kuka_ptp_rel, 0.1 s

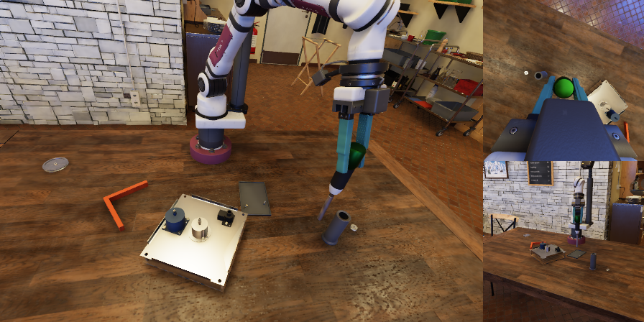R joints -26 27 66 -26 79 -13, 479 219 1088, 33 11 -94, 29 -96 -1, 34. Camera 755 -66 1329, -75 20 -62, 17 98 11

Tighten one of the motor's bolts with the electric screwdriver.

PTP_REL {A1 2.19, A2 -1.20, A3 1.83, A4 0.20, A5 -0.73, A6 -0.04}
GRIP(0.6)
